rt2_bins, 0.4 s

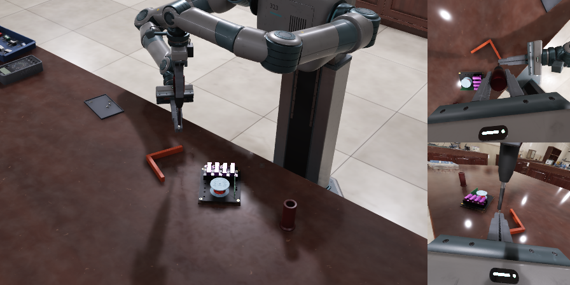R 537 -139 97, 62 69 -37, 74 -67 0, 2. L 544 -127 254, 0 0 -100, -70 -71 0, 37. Base. Camera 1709 943 1217, -63 -50 -60, -63 77 2

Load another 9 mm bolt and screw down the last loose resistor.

0 127 128 132 128 129 124 255 128 128 128 128 128 128 200 128 128 128
